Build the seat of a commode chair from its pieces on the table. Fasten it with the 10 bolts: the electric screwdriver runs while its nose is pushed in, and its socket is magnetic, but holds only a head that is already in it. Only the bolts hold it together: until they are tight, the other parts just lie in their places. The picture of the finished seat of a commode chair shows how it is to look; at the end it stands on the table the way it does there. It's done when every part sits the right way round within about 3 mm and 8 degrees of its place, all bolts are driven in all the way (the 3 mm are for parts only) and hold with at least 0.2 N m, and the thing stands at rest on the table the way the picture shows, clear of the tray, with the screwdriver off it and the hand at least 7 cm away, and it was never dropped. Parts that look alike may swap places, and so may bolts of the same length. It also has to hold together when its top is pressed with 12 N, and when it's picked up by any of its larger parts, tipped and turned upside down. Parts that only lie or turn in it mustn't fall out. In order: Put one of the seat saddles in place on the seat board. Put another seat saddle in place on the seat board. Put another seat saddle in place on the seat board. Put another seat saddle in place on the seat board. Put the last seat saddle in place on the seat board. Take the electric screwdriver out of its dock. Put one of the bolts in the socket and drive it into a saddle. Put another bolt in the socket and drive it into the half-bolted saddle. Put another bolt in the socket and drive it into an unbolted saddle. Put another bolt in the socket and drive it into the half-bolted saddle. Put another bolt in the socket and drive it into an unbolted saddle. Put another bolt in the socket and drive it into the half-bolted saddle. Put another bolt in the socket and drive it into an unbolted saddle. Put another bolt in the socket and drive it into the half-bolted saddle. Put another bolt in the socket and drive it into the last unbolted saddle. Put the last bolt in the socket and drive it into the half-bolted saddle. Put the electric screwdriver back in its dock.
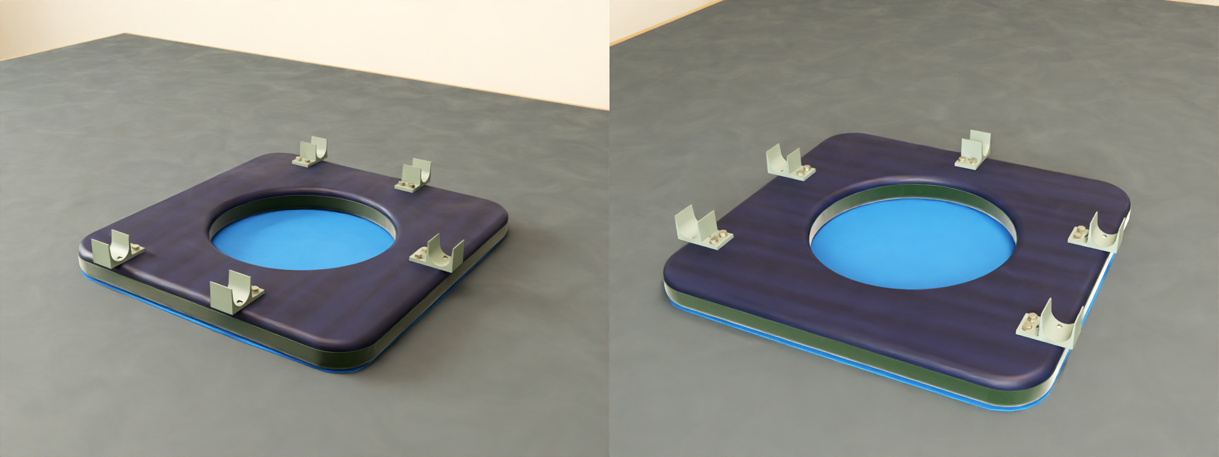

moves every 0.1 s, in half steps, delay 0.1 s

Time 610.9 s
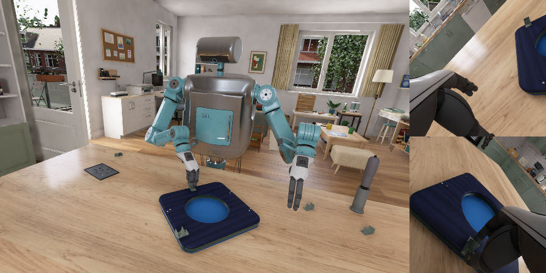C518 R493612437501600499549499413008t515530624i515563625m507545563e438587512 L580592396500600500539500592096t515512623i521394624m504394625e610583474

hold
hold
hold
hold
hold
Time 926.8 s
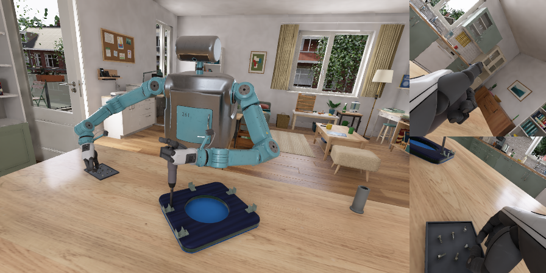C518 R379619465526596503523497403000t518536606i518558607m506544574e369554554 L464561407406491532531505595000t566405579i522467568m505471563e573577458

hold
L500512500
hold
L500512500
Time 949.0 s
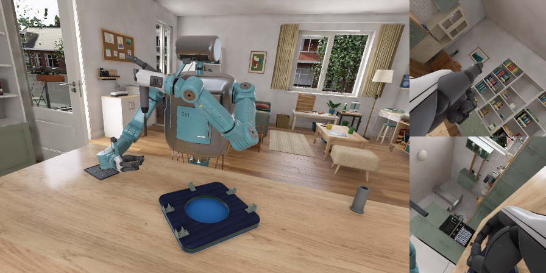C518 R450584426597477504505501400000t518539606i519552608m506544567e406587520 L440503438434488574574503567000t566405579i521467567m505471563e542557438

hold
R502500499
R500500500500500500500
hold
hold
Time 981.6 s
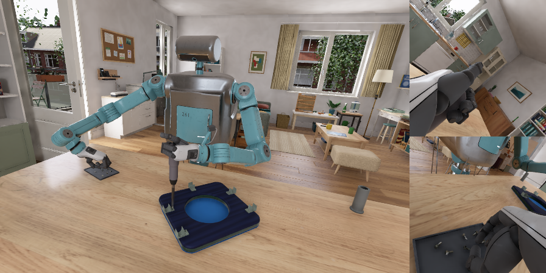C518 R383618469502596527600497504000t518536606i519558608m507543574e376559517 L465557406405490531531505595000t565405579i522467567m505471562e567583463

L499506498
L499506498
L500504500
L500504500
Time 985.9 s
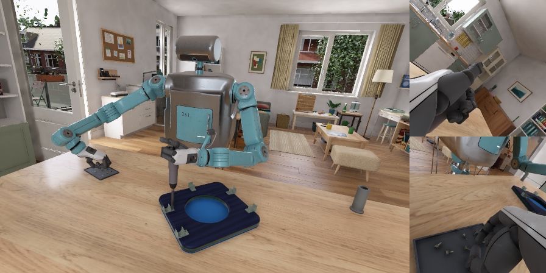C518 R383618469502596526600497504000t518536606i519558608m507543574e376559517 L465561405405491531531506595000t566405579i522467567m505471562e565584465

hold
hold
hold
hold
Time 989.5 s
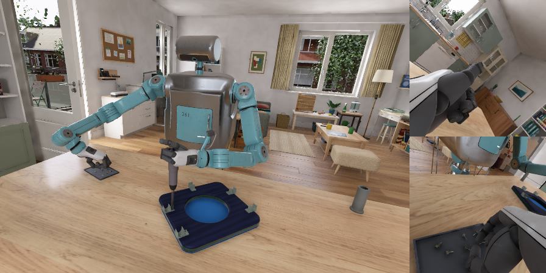C518 R383618469502596526600497504000t518536606i519558608m507543574e376559517 L465562405405492531531506595000t566405579i522467567m505471562e561587467

hold
hold
hold
hold
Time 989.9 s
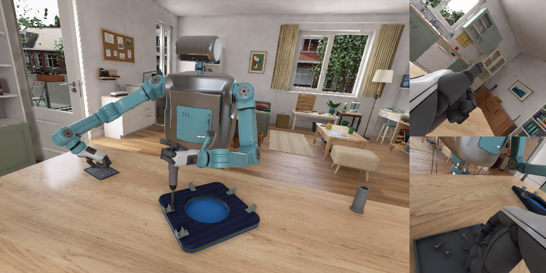C518 R383618469502596526600497504000t518536606i519558608m507543574e376559517 L465562405405492531531506595000t566405579i522467567m505471562e558588469

hold
hold
hold
hold
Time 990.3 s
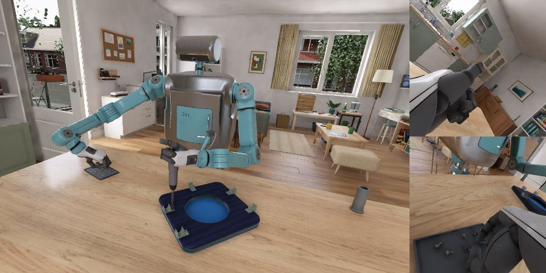C518 R383618469502596526600497504000t518536606i519558608m507543574e376559517 L465562405405492531531506595000t566405579i522467567m505471562e558588469

hold
hold
hold
hold
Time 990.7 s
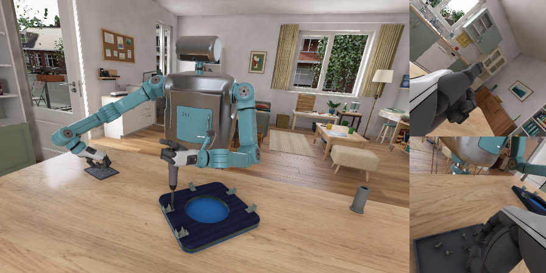C518 R383618469502596526600497504000t518536606i519558608m507543574e376559517 L465562405405492531531506595000t566405579i522467567m505471562e558588469

hold
hold
hold
hold
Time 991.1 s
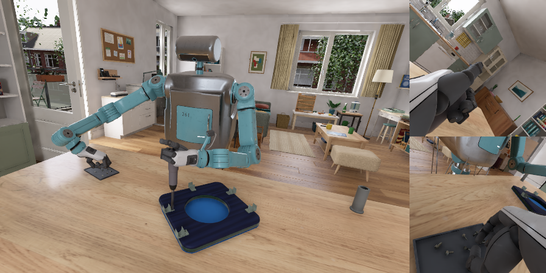C518 R383618469502596526600497504000t518536606i519558608m507543574e376559517 L465562405405492531531506595000t566405579i522467567m505471562e558588469

hold
hold
hold
hold
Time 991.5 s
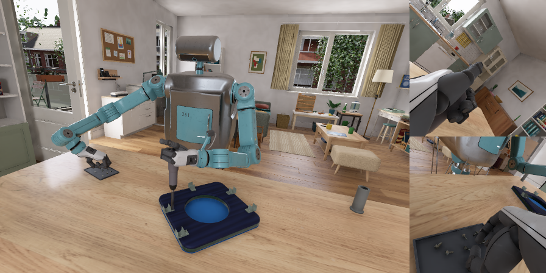C518 R383618469502596526600497504000t518536606i519558608m507543574e376559517 L465562405405492531531506595000t566405579i522467567m505471562e558588469

hold
hold
hold
hold
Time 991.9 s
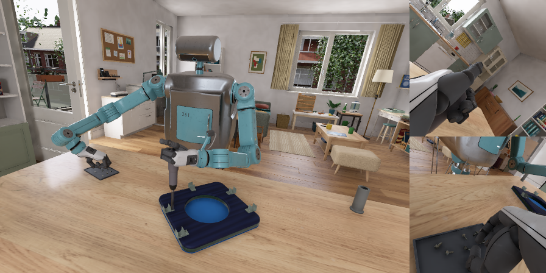C518 R383618469502596526600497504000t518536606i519558608m507543574e376559517 L465562405405492531531506595000t566405579i522467567m505471562e558588469

hold
hold
hold
hold
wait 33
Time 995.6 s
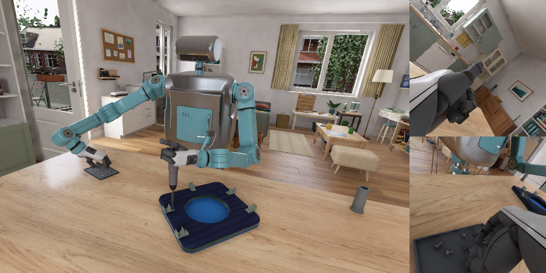C518 R383618469502596526600497504000t518536606i519558608m507543574e376559517 L465562405405492531531506595000t566405579i522467567m505471562e558588469

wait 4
R500504500 L502510499
R499510503 L502506499
R498516505 L502498499
R499520507 L500488500
R501518506 L500478500
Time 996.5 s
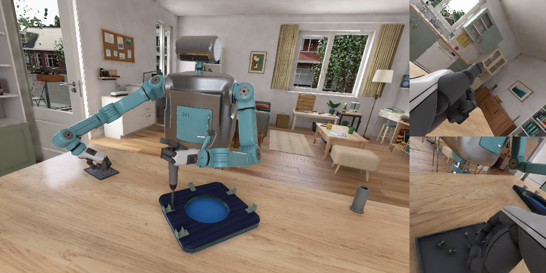C518 R382622470502596527600497504000t518536606i519558608m507543574e376560517 L465561405405492531531505595000t566405579i522467567m505471562e559588469

R499516503 L501464502
R498512501 L501458502
R500508500 L500468500
L499482498
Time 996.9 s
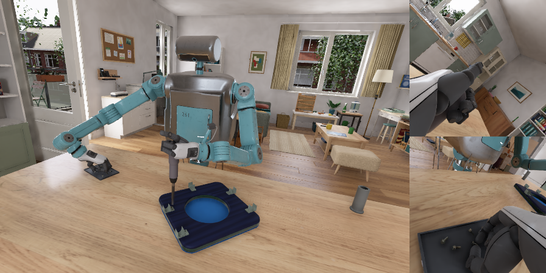C518 R382623470502596527600497504000t518536606i519558608m507543574e377561517 L465554405405490531531505595000t566405579i522467567m505471562e560586466

R501504502 L500494500
hold
Rt499500501
hold
hold
Rt499499501
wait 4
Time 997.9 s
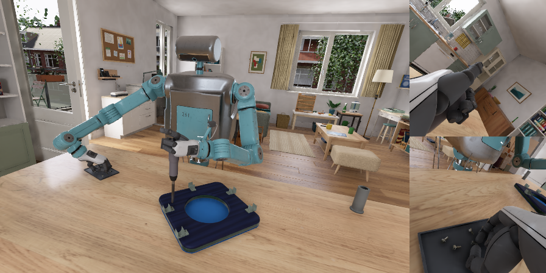C518 R382623470502596526600497504000t518536606i519558608m507543574e377561517 L465553405405490531531505595000t566405579i522467567m505471562e560586466

Rt499499502
hold
hold
hold
hold
Rt499498501
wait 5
Rt499503501i500495500
Rt500504500
Ri501495500
Rt500502500i501496499
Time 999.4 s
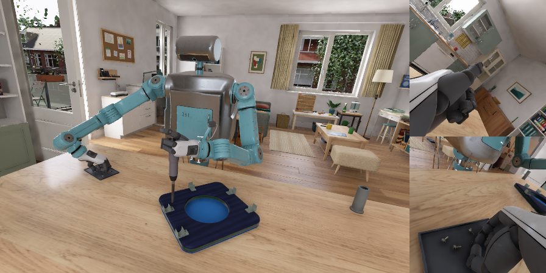C518 R382623470502596526600497504000t518539606i519553608m507543574e376561517 L465553405405490531531505595000t566405579i522467567m505471562e560586466

Rt500502501
Rt500498500i500500499
Rt500500499i500498499m500500499
Rt500501498i500497498m500500497
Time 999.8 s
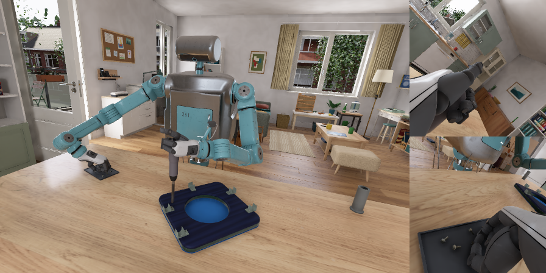C518 R382623470502596526600497504000t518539605i519552607m507544574e377561517 L465553405405490531531505595000t566405579i522467567m505471562e560586466

Rt500502499
R500500500m500500497
R500498500m500500497
Rm500500497
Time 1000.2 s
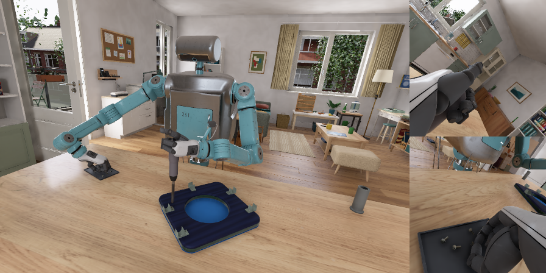C518 R382623470502596527600497504000t518539605i519552607m507544570e377561517 L465553405405490531531505595000t566405579i522467567m505471562e560586466

Rm500500497
Rm500500497
Rm500500497
Rm500500497
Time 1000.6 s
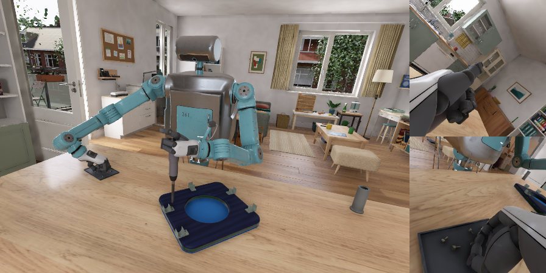C518 R382623470502596527600497504000t518539605i519552607m507544566e377561517 L465553405405490531531505595000t566405579i522467567m505471562e560586466

Rm500501498
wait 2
R500494500i500498499
R500488500t500501500m500500501
R501482502i500498500
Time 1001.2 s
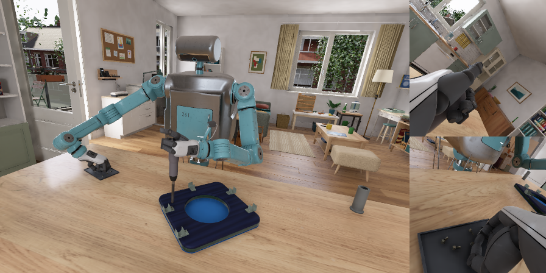C518 R382622470502596526600497504000t518539605i519552607m507545564e376560518 L465553405405490531531505595000t566405579i522467567m505471562e560586466

R501480502
R501484502t500502499m500500501
R500488500
Rt500503499m500499502
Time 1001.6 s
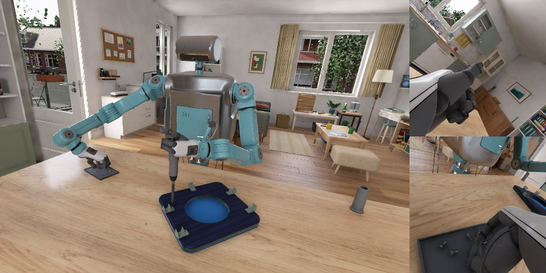C518 R382619471502596526600497504000t518539606i519552608m507545565e375559519 L465553405405490531531505595000t566405579i522467567m505471562e560586466

R500496500
hold
R500500500
hold
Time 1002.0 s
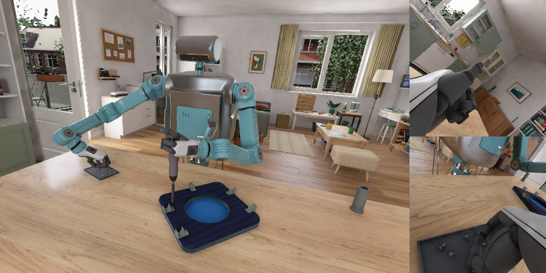C518 R382618470502596527600497504000t518539606i519552608m507543567e375559519 L465553405405490531531505595000t566405579i522467567m505471562e560586466

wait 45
R500498500 L500496500
R500490500 L498486501499502498500
R502480499 L498472501499506498500
R504466498500502500500 L496450502499510498500
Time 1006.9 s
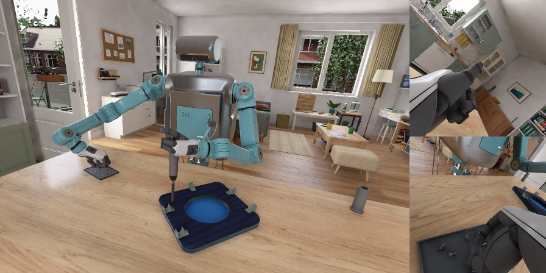C518 R382616470502596527600497504000t518539606i519552608m507543567e375559519 L465550405406490533533505594000t566405579i522467567m505471562e560585464

R507456497500508500500 L493430505502514499500
R516456491499516498500 L490414511502518499500
R524460485499524498500 L484414518499518498500
R532466477500532500500 L472430532499518498500
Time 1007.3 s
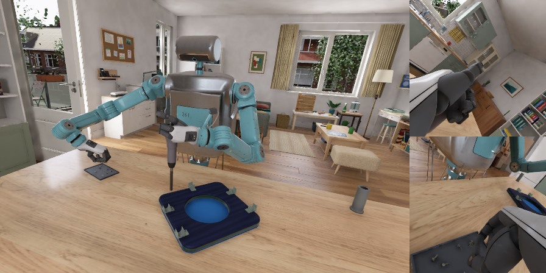C518 R385608469504596526600497496000t518539606i519552608m507543567e372557522 L463536407410490542542504591000t566405579i522467567m505471562e558578455

R537470475500538500500 L461452546500516500500
R537474475500540500500 L450474561500516500500
R535476476499538498500 L442488571499514498500
R537478475499538498500 L437496576499514498500
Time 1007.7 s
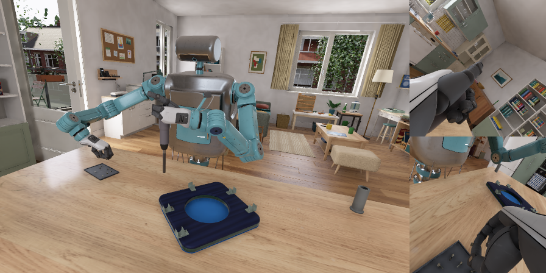C518 R393602464510596524595498469000t518539606i519552608m507543567e371557526 L454528418416490553553504585000t566405579i522467567m505471562e552576453

R537478475499540498500e493492523 L439494575500514500500e464502503
R538478477499540498500 L444480566500516500500e476484484
R538478477501538497500 L454460555499516498500e489458461
R538480477503538497500 L471438533499518498500e488442448
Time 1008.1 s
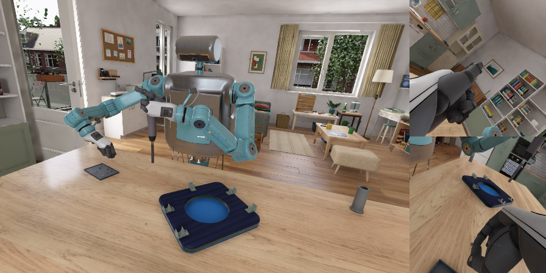C518 R401598458517596520583497444000t518539606i519552608m507543567e370555531 L442525433422489562562504579000t566405579i522467567m505471562e546573450

R537480475507536495500 L483422516500518500500e482438449
R539482474509534490500 L491416508499518498500e485430450
R539484474510534487500 L494422507499516498500e488432457
R539484474511534484500 L497440503499510498500e492446471
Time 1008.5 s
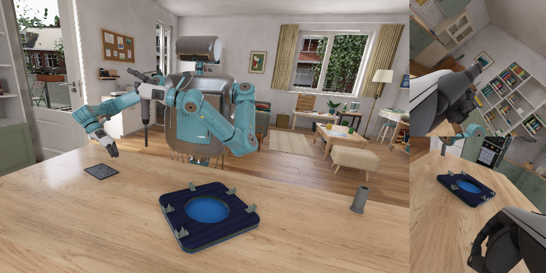C518 R409593453527594520565497424000t518539606i519552608m507543567e370556530 L439509438431490571571503570000t566405579i522467567m505471562e543559440

R539484474512532484500 L497462503500506500500e496466482
R539484474512532482500 L498482501
R538486472510532483500
R539486474507532482500
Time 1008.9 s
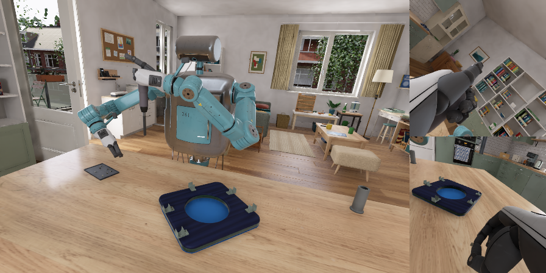C518 R418590447543588520545498411000t518539606i519552608m507543567e372558528 L438502438434489574574503567000t566405579i522467567m505471562e542555437

R538486477506532480500
R534488478507528477500
R532490477507524475500
R527496477507518471500 L500498500
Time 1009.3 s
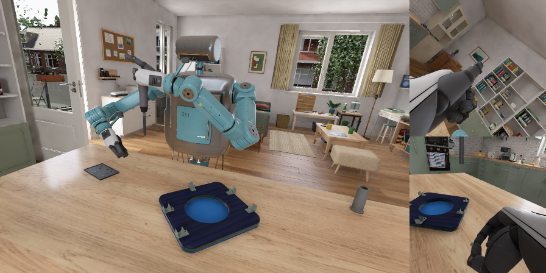C518 R426587442560579514524498403000t518539606i519552608m507543567e374561528 L438502438434489574574503567000t566405579i522467567m505471562e542555437

R524498481507512466500
R522500481508506464500
R521500484505504463500
R521498484505506463500
